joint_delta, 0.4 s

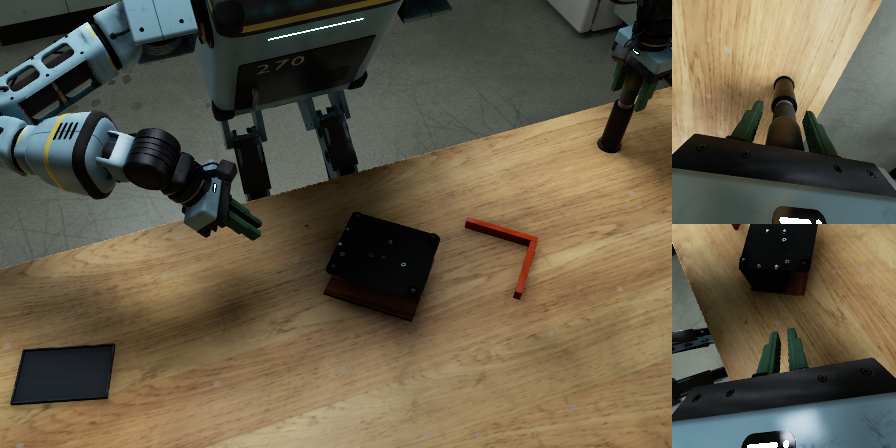R joints 77 74 -52 137 -92 56 -14, 398 -196 117, 22 60 -77, 94 -34 0, 12. L joints 113 101 -79 110 -88 92 -76, 346 567 134, 0 1 -100, -100 -8 0, 56. Torso joints 351. Camera 1156 -320 1022, -61 22 -77, 35 94 -1

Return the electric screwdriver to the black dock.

L513495544494516554501499
